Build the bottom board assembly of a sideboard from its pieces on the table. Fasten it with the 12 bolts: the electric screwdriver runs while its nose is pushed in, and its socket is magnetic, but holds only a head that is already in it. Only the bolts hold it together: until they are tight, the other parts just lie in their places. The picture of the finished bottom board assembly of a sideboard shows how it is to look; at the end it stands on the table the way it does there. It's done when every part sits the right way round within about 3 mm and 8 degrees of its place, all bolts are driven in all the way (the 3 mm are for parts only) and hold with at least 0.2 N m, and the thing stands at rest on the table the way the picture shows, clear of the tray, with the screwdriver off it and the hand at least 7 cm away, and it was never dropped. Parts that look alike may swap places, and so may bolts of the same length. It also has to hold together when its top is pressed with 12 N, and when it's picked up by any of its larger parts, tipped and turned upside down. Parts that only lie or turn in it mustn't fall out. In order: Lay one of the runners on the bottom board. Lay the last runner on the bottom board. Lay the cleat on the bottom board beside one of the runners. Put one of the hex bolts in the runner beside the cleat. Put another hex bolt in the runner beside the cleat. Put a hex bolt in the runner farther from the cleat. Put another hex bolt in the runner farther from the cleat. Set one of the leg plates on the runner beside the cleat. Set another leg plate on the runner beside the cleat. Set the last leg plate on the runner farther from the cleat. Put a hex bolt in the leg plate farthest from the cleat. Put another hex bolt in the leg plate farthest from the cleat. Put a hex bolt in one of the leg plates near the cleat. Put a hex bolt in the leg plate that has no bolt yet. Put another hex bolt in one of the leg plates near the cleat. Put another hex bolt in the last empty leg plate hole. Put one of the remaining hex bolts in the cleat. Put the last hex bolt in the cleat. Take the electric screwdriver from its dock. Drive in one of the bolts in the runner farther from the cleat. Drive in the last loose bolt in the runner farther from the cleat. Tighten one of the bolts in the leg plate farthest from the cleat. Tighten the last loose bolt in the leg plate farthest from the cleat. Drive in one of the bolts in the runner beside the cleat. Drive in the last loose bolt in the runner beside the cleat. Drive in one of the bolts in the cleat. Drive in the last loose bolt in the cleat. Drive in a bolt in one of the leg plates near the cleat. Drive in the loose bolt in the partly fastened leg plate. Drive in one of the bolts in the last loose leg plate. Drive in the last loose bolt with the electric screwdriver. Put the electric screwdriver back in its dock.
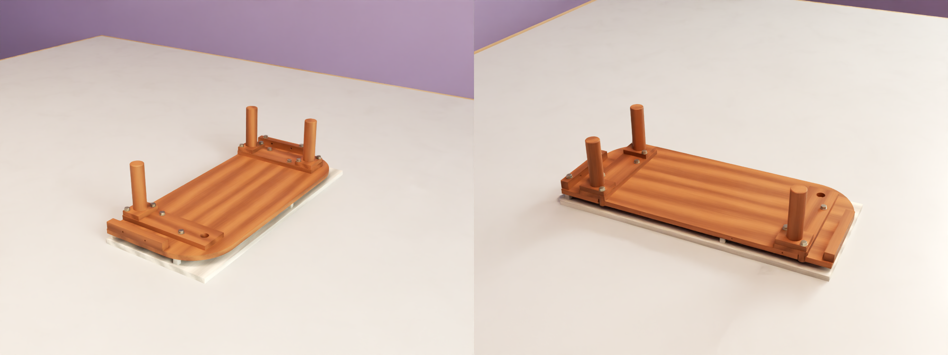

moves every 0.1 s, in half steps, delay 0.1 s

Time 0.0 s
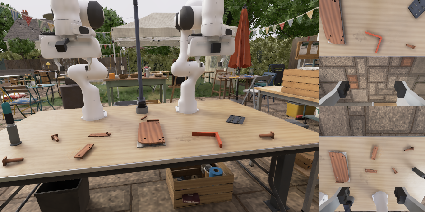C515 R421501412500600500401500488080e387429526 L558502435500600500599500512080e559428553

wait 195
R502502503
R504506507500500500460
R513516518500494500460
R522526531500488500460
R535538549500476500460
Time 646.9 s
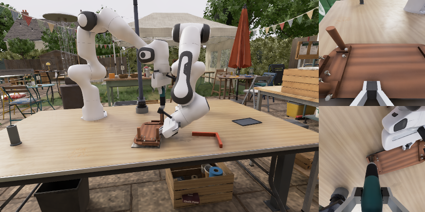C515 R506540491501600499454500411032e408433530 L497584452415552510512500599000e551456506

hold
hold
hold
hold
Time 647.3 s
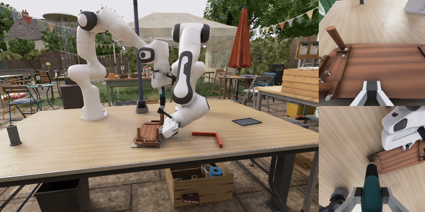C515 R506540491501600499454500411032e408433530 L497584452415552510512500599000e551456506

hold
hold
R498504501
R498500501
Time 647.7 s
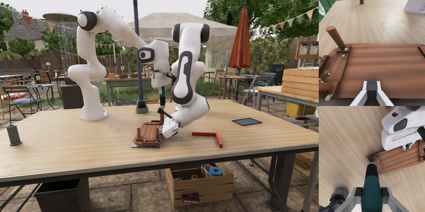C515 R506540491501600499454500411032e408433530 L497584452415552510512500599000e551456506

R498494501
R500482500
R502466499 L500510504
R503446501 L500508504
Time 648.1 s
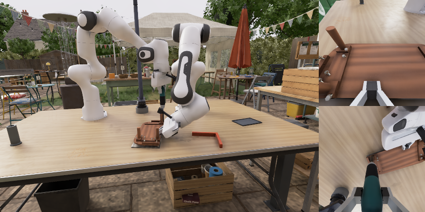C515 R506538492501600499454500411032e407433530 L497584452415552510512500599000e551456506

R501438502 L498502505
R491434500500498500500 L499492510
R478438494500496500500 L499478514502502499500
R463450484500492500500 L503462521503502498500
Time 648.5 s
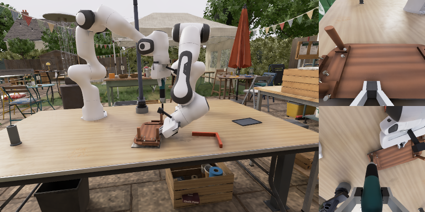C515 R506527492500600499455500411032e403431535 L497584453416553510512499599000e550455507

R449464471500490500500 L506458531505504497500
R440478458500486500500 L508462546505504497500
R437486448501482502500 L509470557
R440492442501480502500 L508486564
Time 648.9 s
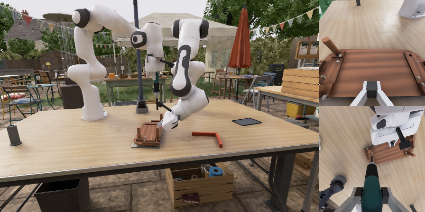C515 R496519486501600499462500407032e396428540 L498576459417554513513496599000e551448514

R448494435500480500500 L508502564500500500500
R456498430500480500500 L507516558498500501500
R462502428498480501500 L507524549497498502500
R467504425498480501500 L505528538497498502500
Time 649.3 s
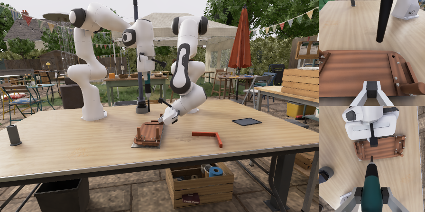C515 R485518473501600500477500403032e393428540 L500576472417554513513497599000e551443519

R472504422500480500500 L504524528497500502500
R479506418500480500500 L503516514
R489510415500480500500 L501508506
R499516416500482500500
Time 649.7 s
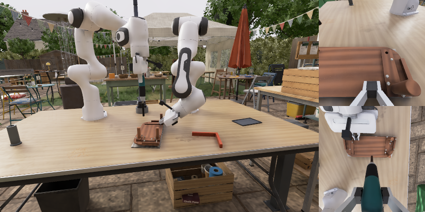C515 R479519457501600500492500400032e395429533 L501581478416553511512500599000e551444518

R504518422500486500500 L500502500500500500500
R509514438497490499500
R510508453497492499500 L500500500
R510504474
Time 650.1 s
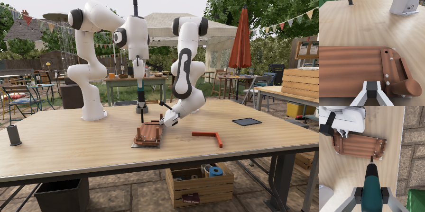C515 R479522441500600501503501400032e400433522 L501581478416553511512500599000e551445517

R505500488
R503498496
hold
hold
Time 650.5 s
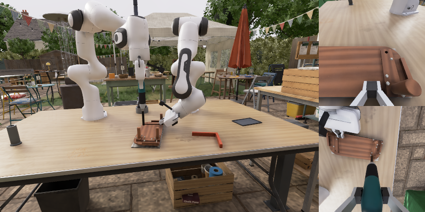C515 R481523437501600500505500400032e402434519 L501581478416553511512500599000e551445517

hold
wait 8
L498504501
L497508499
L497512499
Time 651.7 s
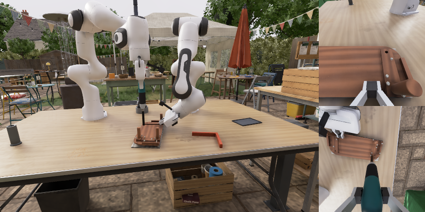C515 R481523437501600500505500400032e402434519 L501582478416553511512500599000e551445517

L500512500
L501512502
L500510500
L500506500
